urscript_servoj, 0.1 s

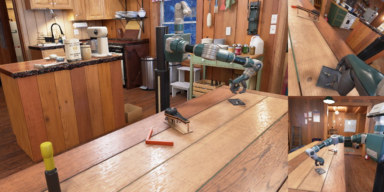R joints 85 26 -106 60 98 -110 -160, 555 -217 62, 5 -17 -98, -95 -31 0, 5, tips 18 32 106, 18 62 108, 6 44 74, -10 40 66, -21 40 59. Torso joints 640. Base. Camera 732 -1836 558, -46 83 -30, 88 47 -4
servoj([1.4921, 0.4486, -1.8571, 1.0552, 1.7067, -1.9210, -2.7948])
rq_move(241)
set_thumb([0.018, 0.032, 0.106])
set_index([0.018, 0.062, 0.108])
set_middle([0.006, 0.044, 0.074])
set_ring([-0.010, 0.040, 0.066])
set_little([-0.021, 0.040, 0.059])
set_torso([0.640])
set_base([0.000, 0.000, 0.0000])

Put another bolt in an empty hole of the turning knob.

servoj([1.4913, 0.4467, -1.8567, 1.0508, 1.7070, -1.9206, -2.7971])
rq_move(242)
set_index([0.018, 0.061, 0.108])
set_middle([0.007, 0.043, 0.074])
set_ring([-0.010, 0.040, 0.065])
set_little([-0.022, 0.040, 0.059])
set_base([0.000, -0.001, -0.0044])
